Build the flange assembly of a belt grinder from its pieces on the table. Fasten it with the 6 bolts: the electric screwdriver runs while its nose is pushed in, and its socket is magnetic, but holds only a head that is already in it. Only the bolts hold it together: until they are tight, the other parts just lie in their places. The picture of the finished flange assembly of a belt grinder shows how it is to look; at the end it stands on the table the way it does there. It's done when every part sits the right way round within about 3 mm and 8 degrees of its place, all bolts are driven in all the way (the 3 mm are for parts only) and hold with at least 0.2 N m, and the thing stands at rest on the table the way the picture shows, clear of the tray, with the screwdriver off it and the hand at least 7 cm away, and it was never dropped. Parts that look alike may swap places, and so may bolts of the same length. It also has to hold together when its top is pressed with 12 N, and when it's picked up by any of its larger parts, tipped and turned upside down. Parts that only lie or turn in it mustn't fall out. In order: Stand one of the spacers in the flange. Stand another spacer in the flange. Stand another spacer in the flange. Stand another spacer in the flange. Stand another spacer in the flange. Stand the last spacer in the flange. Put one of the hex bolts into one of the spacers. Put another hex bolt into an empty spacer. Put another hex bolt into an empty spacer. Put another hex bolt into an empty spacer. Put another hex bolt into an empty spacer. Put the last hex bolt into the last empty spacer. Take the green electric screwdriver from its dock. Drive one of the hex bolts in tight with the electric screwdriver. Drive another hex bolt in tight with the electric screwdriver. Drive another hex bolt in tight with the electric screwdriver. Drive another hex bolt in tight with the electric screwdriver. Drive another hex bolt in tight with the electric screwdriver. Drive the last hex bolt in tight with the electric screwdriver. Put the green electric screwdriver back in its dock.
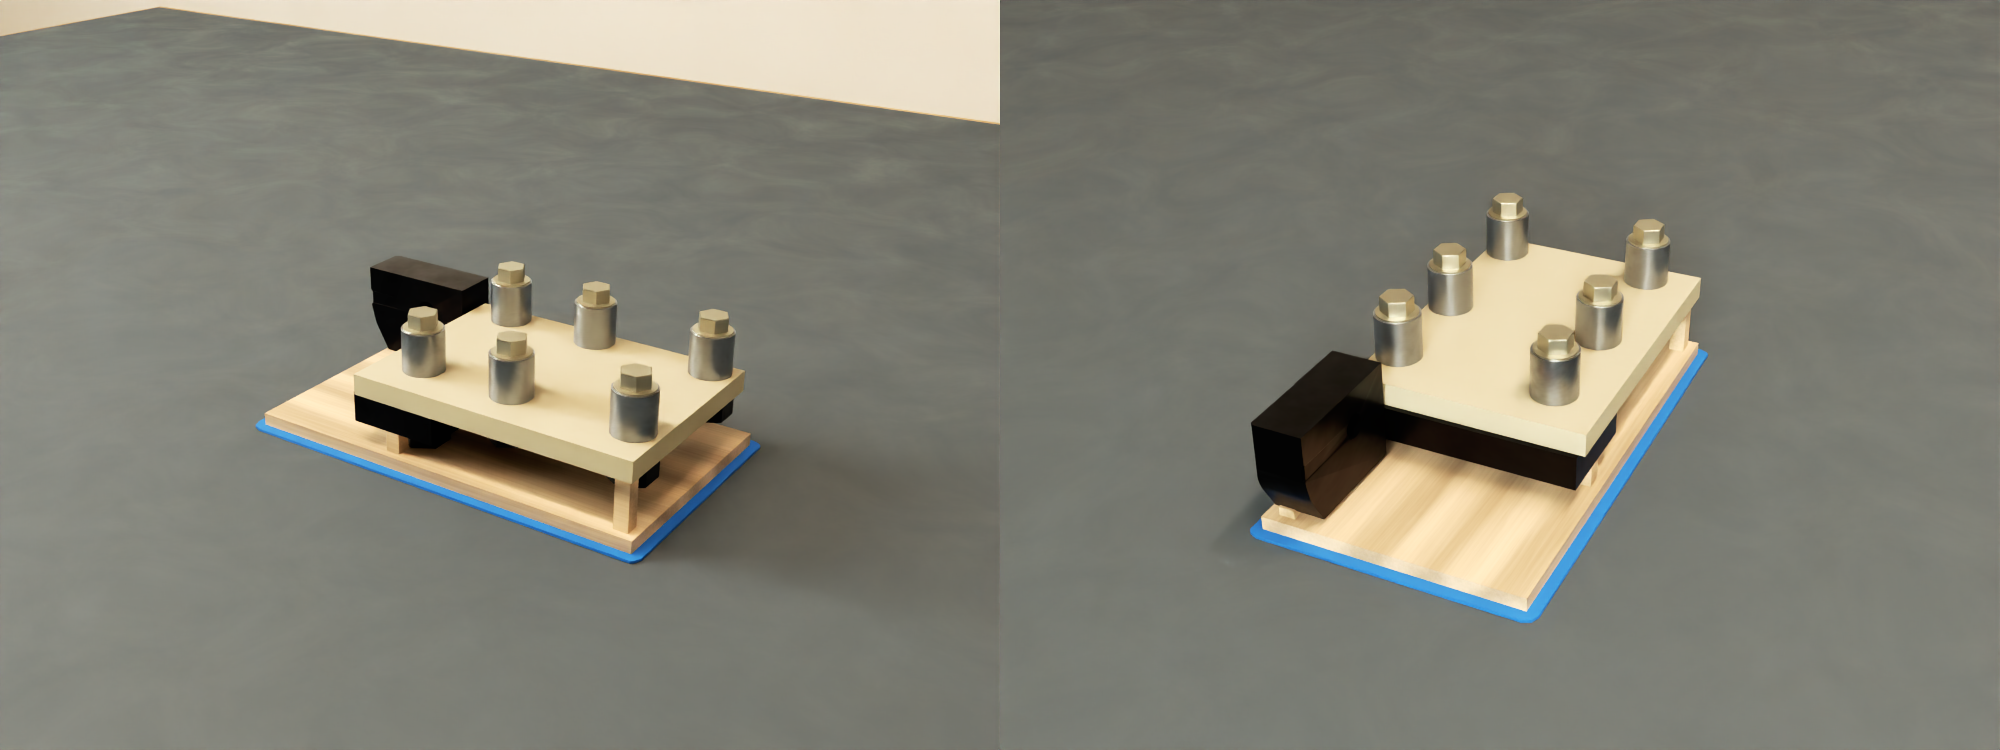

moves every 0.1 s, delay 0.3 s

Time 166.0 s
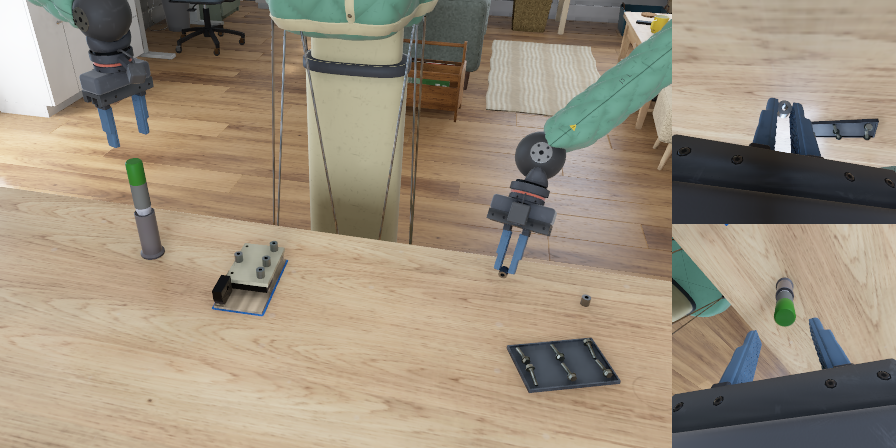C533 R407616495500600500443500418056e313529572 L575666466473584453587501451015e681540526

L444490514516503490500
L442492512517503489500e441508432
L444495512516503489500
L443495511516503489500e430507437
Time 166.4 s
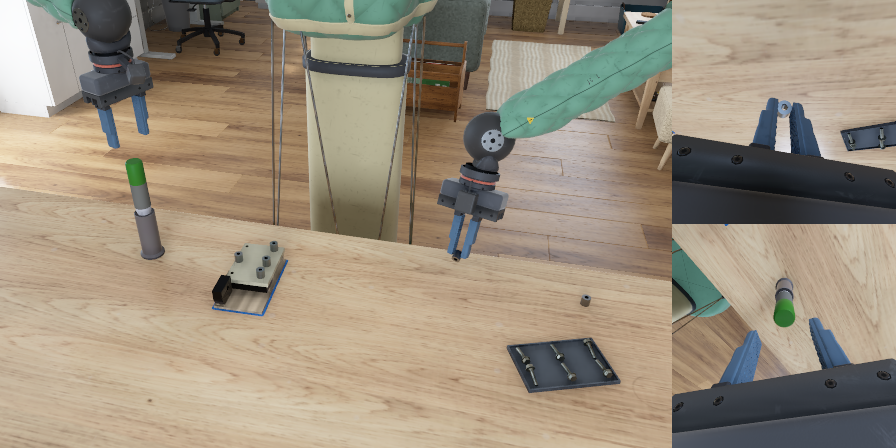C533 R407616495500600500443500418056e313529572 L553661471483595475585501447015e670542507

L445498512516503489500
L444496510516503489500e425508448
L444496511516504489500
L446496511515504489500e423509462
